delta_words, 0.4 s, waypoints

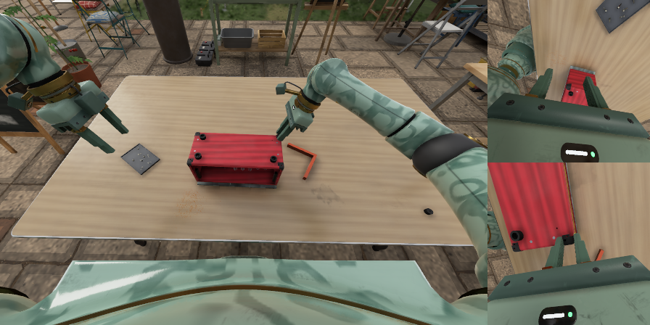R 129 421 389, -38 92 -6, 2 7 100, 21. L -327 314 276, 22 97 -9, 6 8 99, 60. Base. Head 0 57. Camera 587, 0 84 54, 100 0 0

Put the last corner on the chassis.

R left 4 near 2 tipnear 1 close 1 L right 0 tipaway 0 B500500500
